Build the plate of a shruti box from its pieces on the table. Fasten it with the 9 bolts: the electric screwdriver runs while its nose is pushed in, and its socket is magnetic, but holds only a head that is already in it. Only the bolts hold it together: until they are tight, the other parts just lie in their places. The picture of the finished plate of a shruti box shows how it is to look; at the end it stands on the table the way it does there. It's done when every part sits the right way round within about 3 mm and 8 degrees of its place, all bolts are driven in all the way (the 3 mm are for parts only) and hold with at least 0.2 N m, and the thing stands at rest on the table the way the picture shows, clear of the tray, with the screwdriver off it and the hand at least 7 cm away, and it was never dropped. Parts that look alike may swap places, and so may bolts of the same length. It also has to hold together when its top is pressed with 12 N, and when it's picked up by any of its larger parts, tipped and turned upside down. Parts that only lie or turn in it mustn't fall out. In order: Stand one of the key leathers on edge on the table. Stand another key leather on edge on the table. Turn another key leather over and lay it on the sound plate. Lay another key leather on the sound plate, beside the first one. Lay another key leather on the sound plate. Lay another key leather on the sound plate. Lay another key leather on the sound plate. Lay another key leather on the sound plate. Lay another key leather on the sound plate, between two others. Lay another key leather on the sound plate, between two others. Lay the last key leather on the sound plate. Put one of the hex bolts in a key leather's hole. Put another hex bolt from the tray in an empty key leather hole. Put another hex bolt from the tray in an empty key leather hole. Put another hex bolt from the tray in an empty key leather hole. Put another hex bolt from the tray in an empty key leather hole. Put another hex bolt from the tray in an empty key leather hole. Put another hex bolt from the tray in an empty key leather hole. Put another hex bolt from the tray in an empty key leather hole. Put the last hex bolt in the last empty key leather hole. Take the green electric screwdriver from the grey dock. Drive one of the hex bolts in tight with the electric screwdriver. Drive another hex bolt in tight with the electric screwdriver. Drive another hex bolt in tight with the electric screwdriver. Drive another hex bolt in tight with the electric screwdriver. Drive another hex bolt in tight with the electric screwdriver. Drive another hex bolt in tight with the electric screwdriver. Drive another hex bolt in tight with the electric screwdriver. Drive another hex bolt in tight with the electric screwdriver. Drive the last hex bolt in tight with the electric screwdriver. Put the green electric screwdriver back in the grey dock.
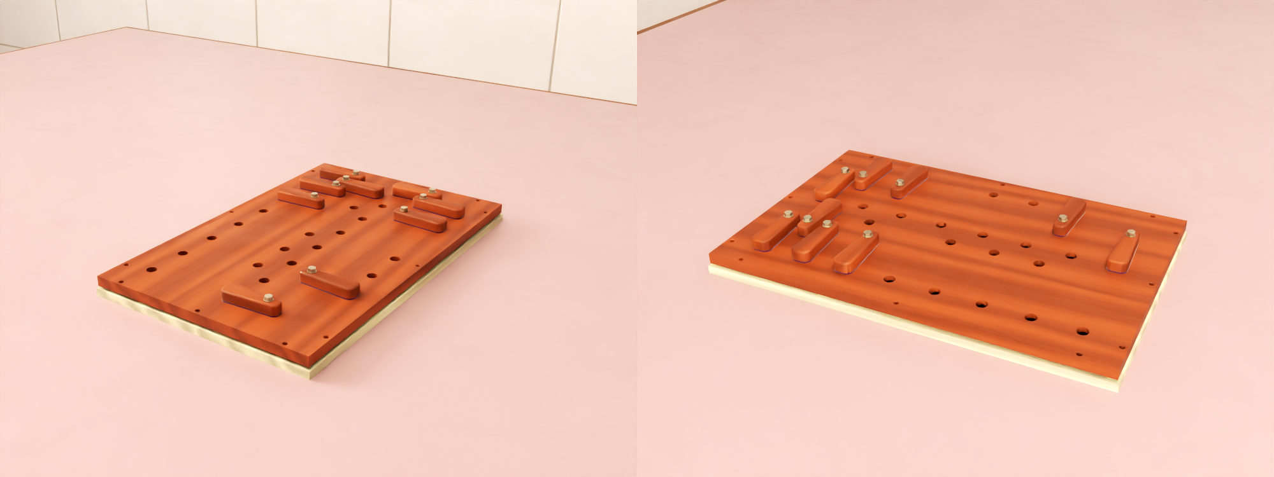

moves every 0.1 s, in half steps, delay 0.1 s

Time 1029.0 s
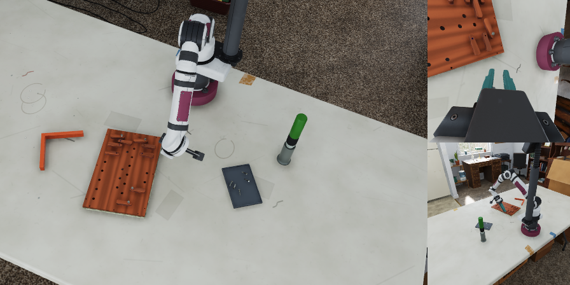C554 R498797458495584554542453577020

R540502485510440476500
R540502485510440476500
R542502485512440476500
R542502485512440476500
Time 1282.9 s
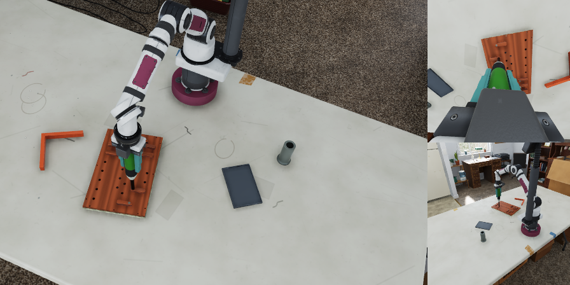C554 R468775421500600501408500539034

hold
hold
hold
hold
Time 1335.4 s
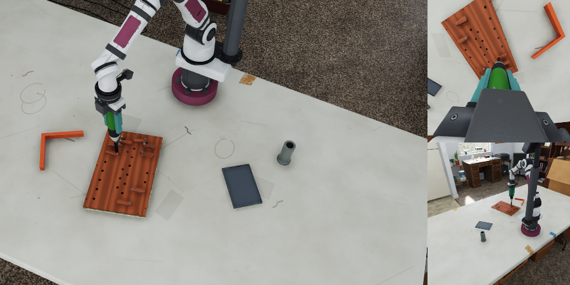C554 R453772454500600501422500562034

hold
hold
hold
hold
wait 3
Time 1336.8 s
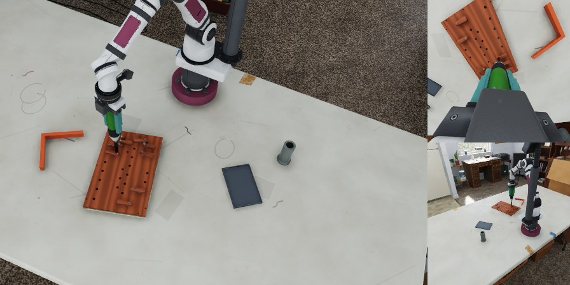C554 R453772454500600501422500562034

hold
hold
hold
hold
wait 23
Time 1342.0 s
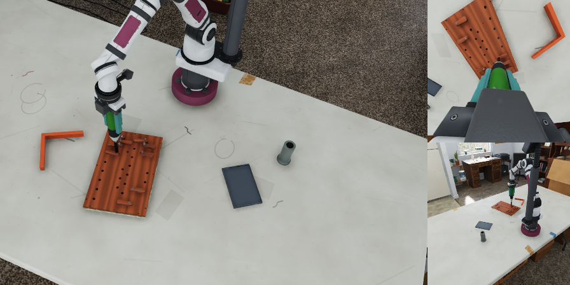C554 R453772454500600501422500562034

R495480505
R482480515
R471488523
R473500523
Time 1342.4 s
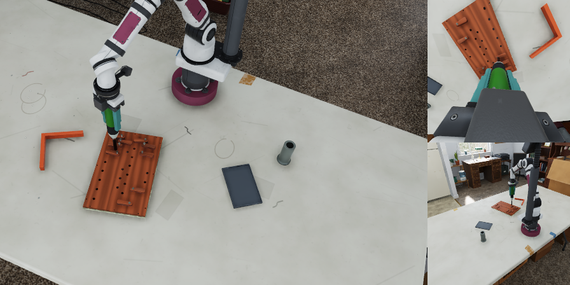C554 R452770454500600500422500562034

R481506517
R491504510
hold
R500496500
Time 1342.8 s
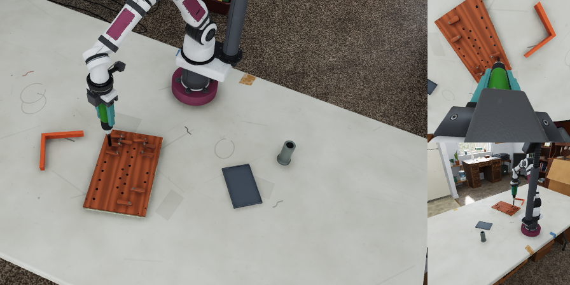C554 R447770459500600500422500562034

hold
hold
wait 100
R500500500
R498508502
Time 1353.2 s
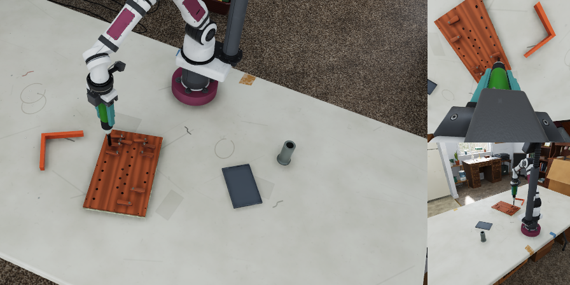C554 R447770459500600501422500562034

R498514502
R500512500
R502508500
R500508500
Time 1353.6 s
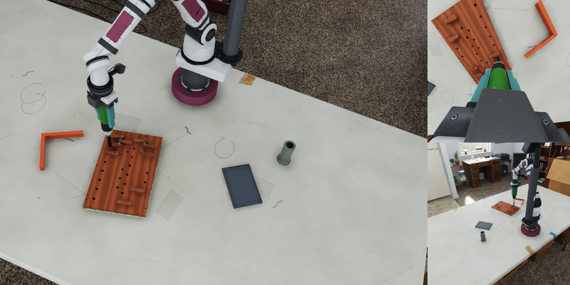C554 R447773459500600501422500562034

R500506500
R500504500
R500502500
R500502500
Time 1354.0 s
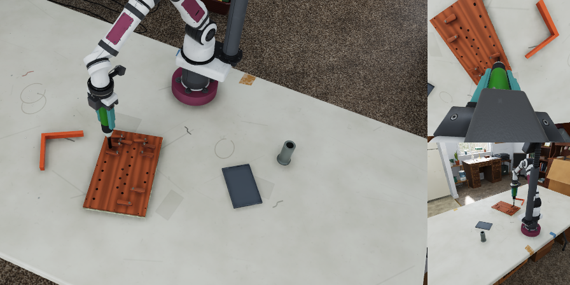C554 R447774459500600501422500562034

R500502500
hold
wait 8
R500498498
R499498496
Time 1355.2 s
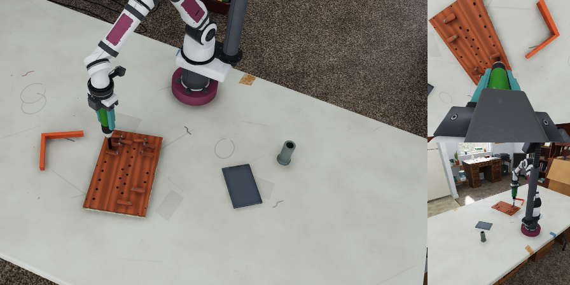C554 R447775459500600501422500562034

hold
R500496498
R500496498
R498498498
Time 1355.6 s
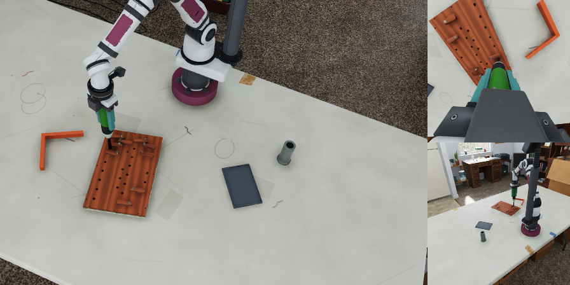C554 R447775458500600501422500562034

R498498498
hold
R500498498
R500498498
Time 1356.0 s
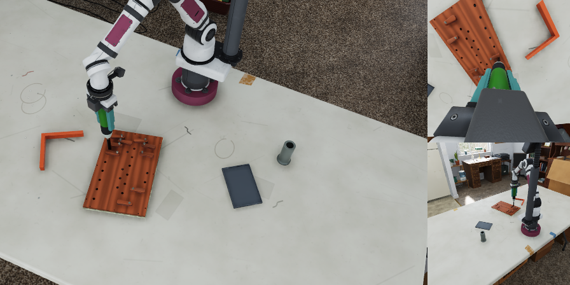C554 R446775458500600501422500562034

hold
R498496500
R498496502
R501494504
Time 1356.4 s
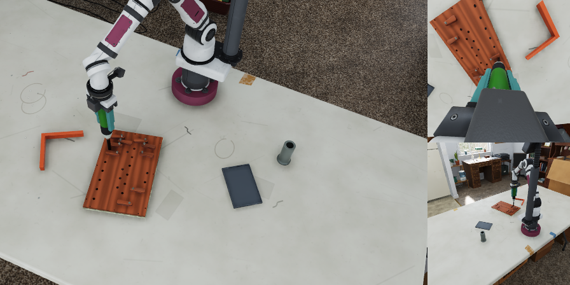C554 R446775458500600501422500562034

R501490504
R500484502
R500480500
R500480500
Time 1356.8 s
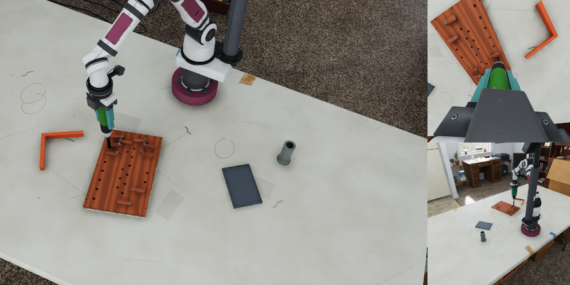C554 R446773458500600501422500562034

R500482500
R500488500
hold
R500496500
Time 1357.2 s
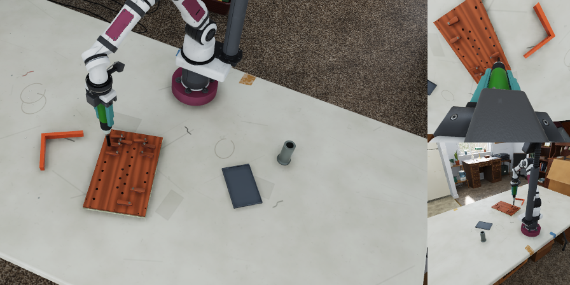C554 R446770458500600501422500562034

hold
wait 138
R502492502
R505484503
R514480512500504500500
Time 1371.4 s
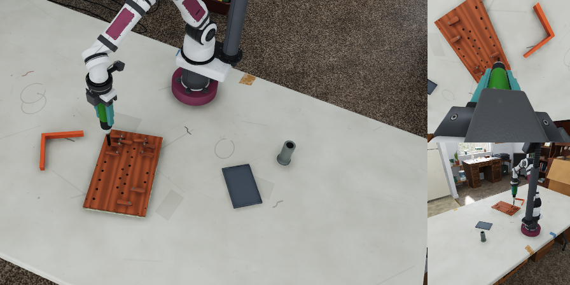C554 R446769459500600500422500562034

R529482526500508500500
R535490531500510500500
R528498524502508500500
R517502516
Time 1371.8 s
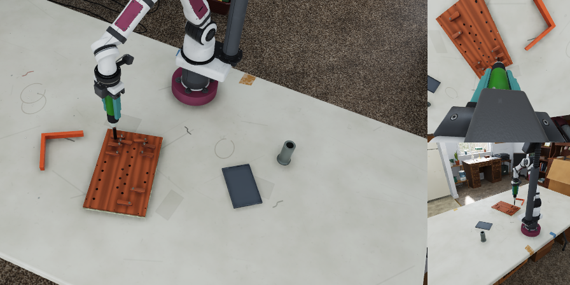C554 R452767463500600500425500566034

hold
hold
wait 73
R500500500
R502504502
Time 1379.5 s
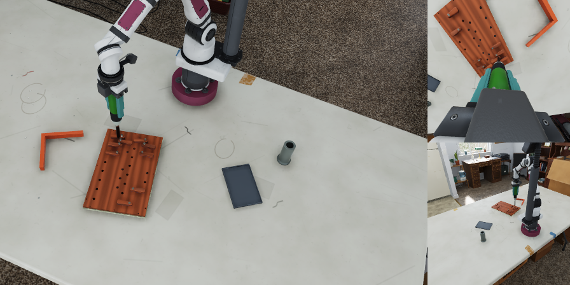C554 R453767465500600501426499567034

R505508505
R505510505
R503510506
R503508504
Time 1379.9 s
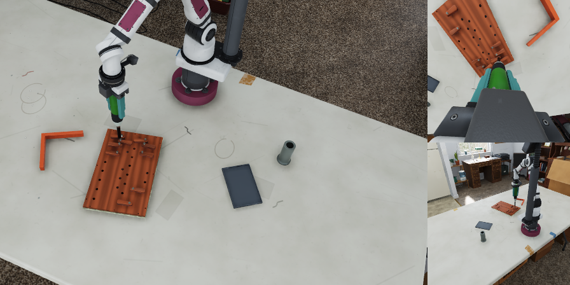C554 R454769465500600501426499567034

R500506502
R500506500
R500504500
R500502500
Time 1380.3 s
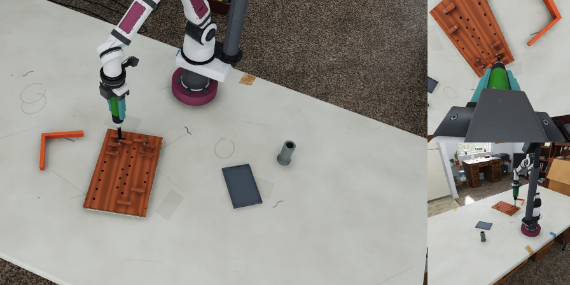C554 R454771466500600501426499567034

R500502500
R500502500
hold
hold
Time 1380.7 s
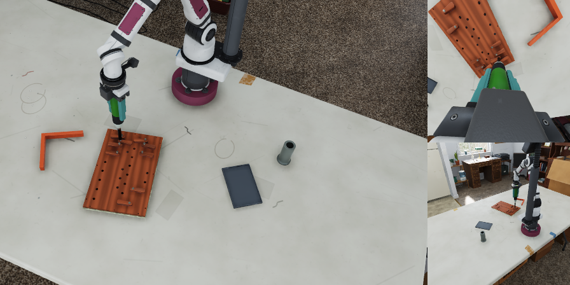C554 R454772466500600501426499567034

hold
hold
hold
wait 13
R500500500
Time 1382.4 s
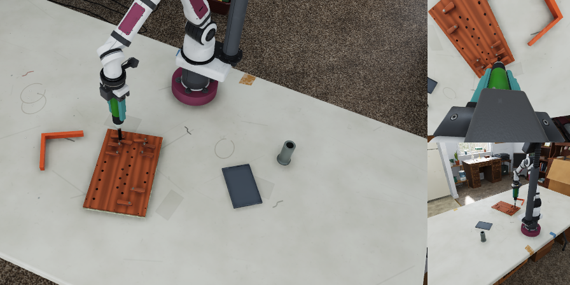C554 R454772466500600501426499567034

hold
hold
hold
R500500500
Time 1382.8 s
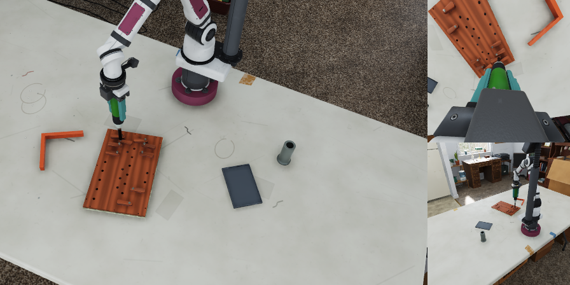C554 R454772466500600501426500567034

hold
hold
hold
hold
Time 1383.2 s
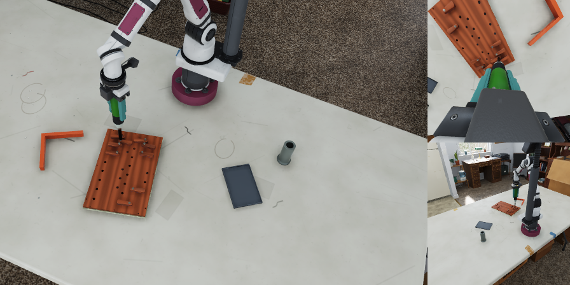C554 R454772466500600501426499567034

hold
hold
hold
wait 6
R500492500500504500500
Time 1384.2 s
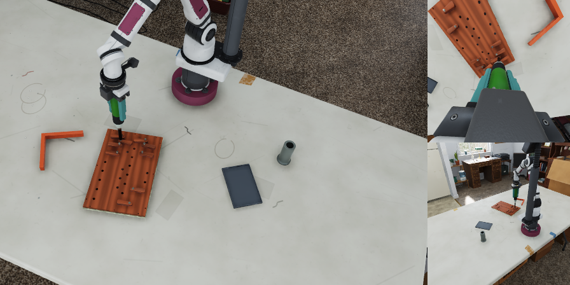C554 R454772466500600501426499567034

R498482500500508500500
R498476498498518500500
R495478497498530500500
R493480495500538500500
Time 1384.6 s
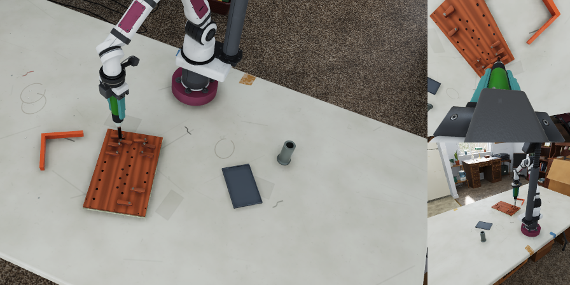C554 R454770466500600501431500572034

R495484495500542500500
R497492496500534500500
R498500498500522500500
R498502498500510500500
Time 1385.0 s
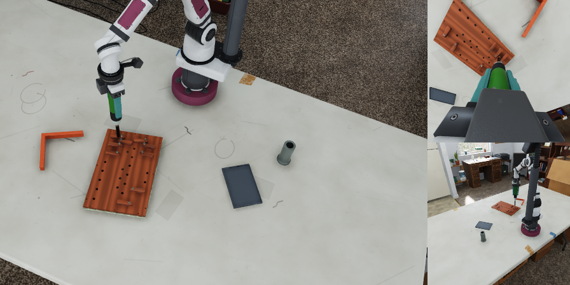C554 R453767465500600500451500587034

hold
hold
hold
hold
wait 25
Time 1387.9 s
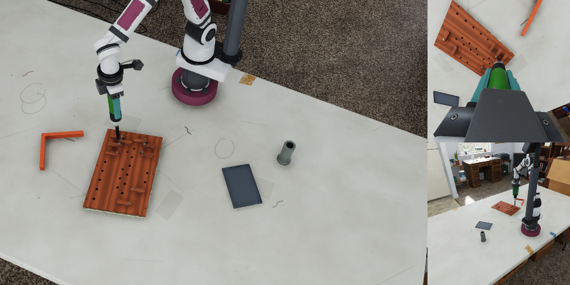C554 R453767465500600500456500590034

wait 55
R503502504
R507508507
R509510507
R507510507
R505510505
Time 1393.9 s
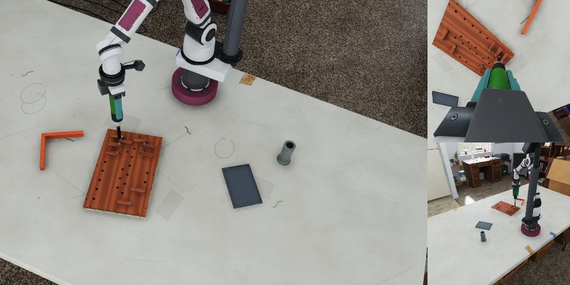C554 R454769466500600500456500590034

R503508504
R500504500
R500504500
hold
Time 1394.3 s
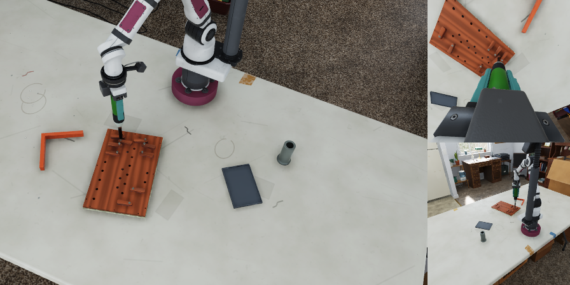C554 R455771467500600500456500590034

R500502500
hold
R500500500
hold
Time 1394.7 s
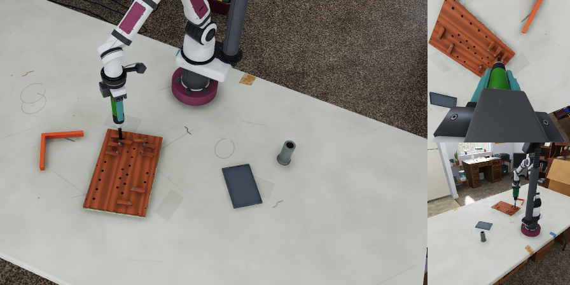C554 R455772467500600500456500590034

hold
hold
hold
hold
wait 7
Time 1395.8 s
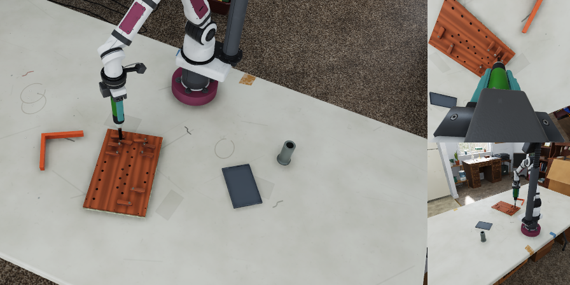C554 R455772467500600500456500590034

hold
hold
hold
hold
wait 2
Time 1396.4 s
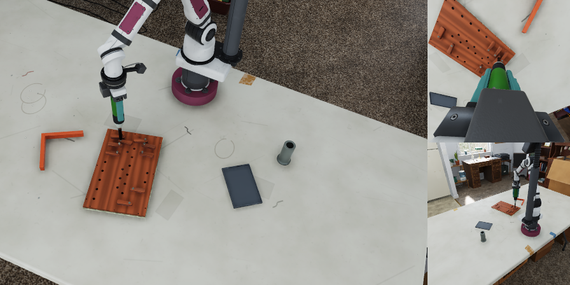C554 R455772467500600500456500590034

hold
R500500500
hold
hold
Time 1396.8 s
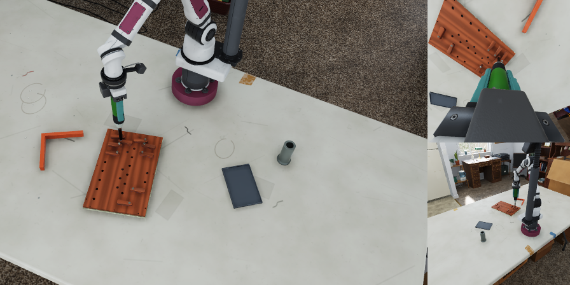C554 R455772467500600500456500590034

hold
hold
hold
hold
hold
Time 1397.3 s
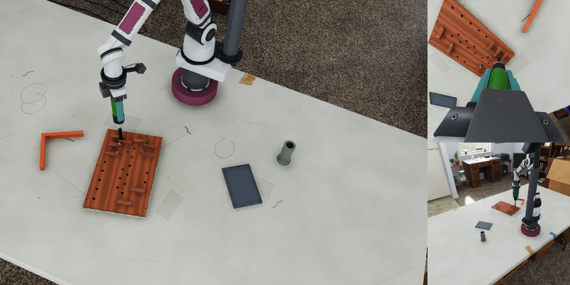C554 R455772467500600500456500590034

hold
hold
hold
hold
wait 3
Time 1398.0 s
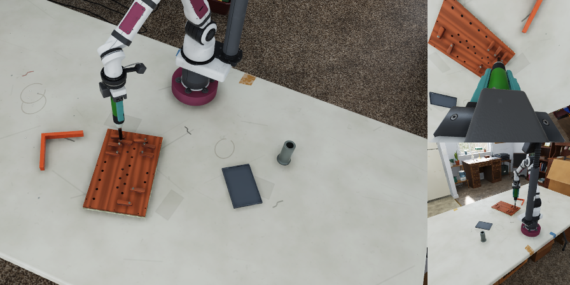C554 R455772467500600500456500590034

hold
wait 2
R500494500
R500486500
R498476498
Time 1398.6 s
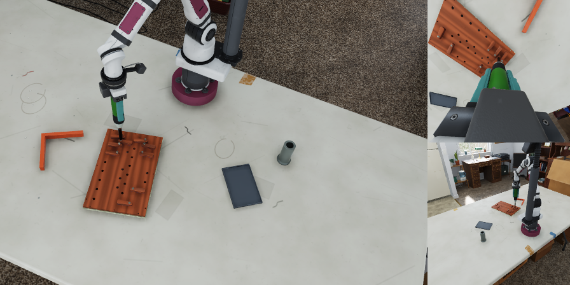C554 R455772467500600500456500590034

R493470493500502500500
R490474491
R493488495
R495498497
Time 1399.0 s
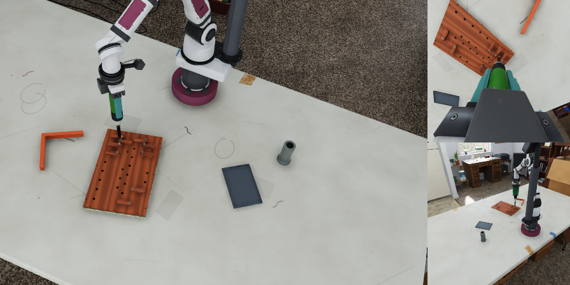C554 R454767466500600500457500590034

hold
hold
R500498500
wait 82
R503504504
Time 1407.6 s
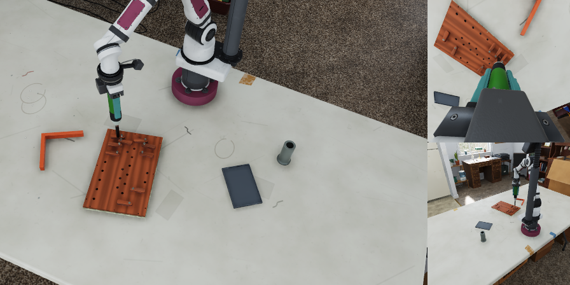C554 R453767465500600500457500590034

R507508507
R509510507
R507508507
R505508503
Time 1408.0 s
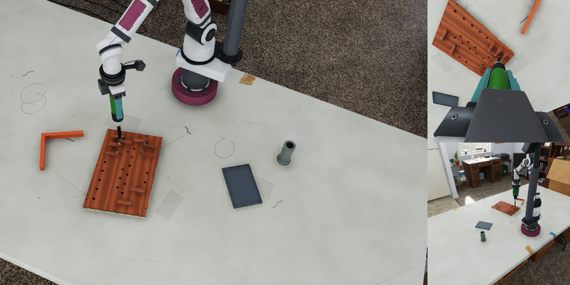C554 R454769466500600500457500590034

R502508502
R500506500
R500504500
R500502500
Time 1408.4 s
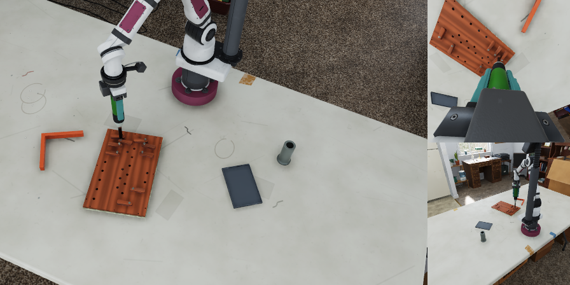C554 R455771467500600500457500590034

hold
R500500500
hold
R500500500
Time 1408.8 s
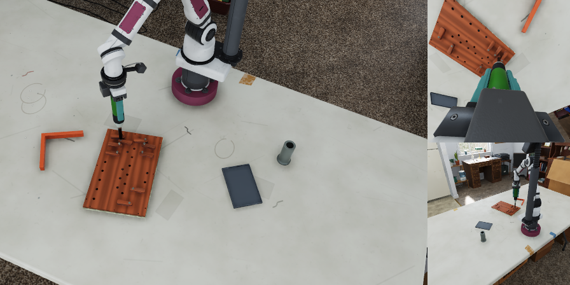C554 R455772467500600500457500590034

hold
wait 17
R500500500
hold
hold
